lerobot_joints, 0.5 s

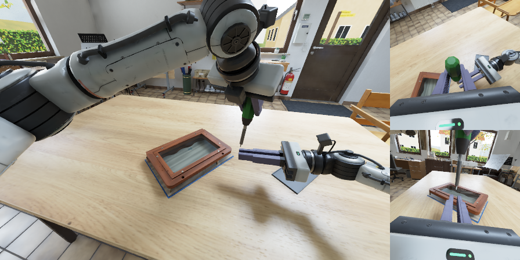R joints 65 72 -81 102 -10 39 -97, 506 -159 114, 34 93 -17, 94 -35 -4, 11. L joints 104 4 -73 87 71 -77 47, 520 -158 274, 55 -45 -70, -64 -77 0, 30. Torso joints 210. Base. Camera 159 0 439, 84 0 -55, 0 -100 0
{"right_j1.pos": 65.0, "right_j2.pos": 71.7, "right_j3.pos": -81.0, "right_j4.pos": 101.6, "right_j5.pos": -10.0, "right_j6.pos": 38.7, "right_j7.pos": -96.5, "right_grip.pos": 9, "left_j1.pos": 104.3, "left_j2.pos": 3.8, "left_j3.pos": -72.8, "left_j4.pos": 87.4, "left_j5.pos": 70.8, "left_j6.pos": -76.8, "left_j7.pos": 46.7, "left_grip.pos": 23, "t1.pos": 209.7, "forward.pos": 0.0, "left.pos": 0.0, "turn_left.pos": 0.0}

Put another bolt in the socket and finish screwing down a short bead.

{"right_j1.pos": 64.7, "right_j2.pos": 73.1, "right_j3.pos": -80.6, "right_j4.pos": 101.7, "right_j5.pos": -9.7, "right_j6.pos": 40.0, "right_j7.pos": -96.8, "right_grip.pos": 9, "left_j1.pos": 104.1, "left_j2.pos": 4.2, "left_j3.pos": -72.6, "left_j4.pos": 86.3, "left_j5.pos": 71.1, "left_j6.pos": -76.4, "left_j7.pos": 45.1, "left_grip.pos": 0, "t1.pos": 209.8, "forward.pos": 0.0, "left.pos": 0.0, "turn_left.pos": 0.0}
